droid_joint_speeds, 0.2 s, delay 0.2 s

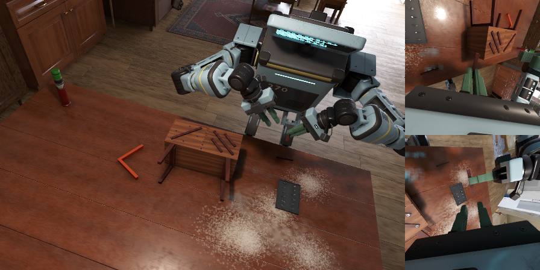R joints 108 37 -52 109 -74 80 -108, 467 -54 332, 0 70 -71, 0 71 70, 24. L joints 108 39 -64 120 -80 71 71, 424 32 261, 0 -64 -76, -14 -76 64, 5. Torso joints 378. Base. Camera 1270 -135 1019, -67 -14 -73, -30 95 9

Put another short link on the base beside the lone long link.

[-0.06, -0.08, -0.08, 0.01, -0.13, -0.08, 0.04, 0.78, 0.02, -0.06, 0.02, -0.06, 0.01, -0.05, 0.11, 1.00, 0.000, 0.000, 0.000, 0.00]
